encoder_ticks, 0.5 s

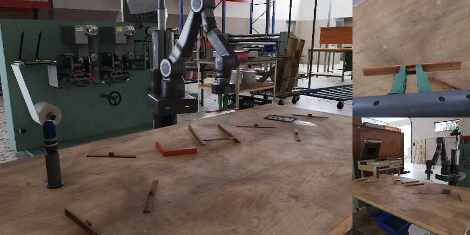R joints -23 43 94 1 43 20, 514 125 88, -1 0 -100, -4 100 1, 17. Torso joints 439. Base. Camera 1997 -591 420, -93 29 -23, 30 95 -1
1785,2536,3114,2057,2542,2278,17,439,0,0,2048

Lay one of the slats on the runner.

1920,2595,2973,2044,2623,2224,0,439,0,0,2048
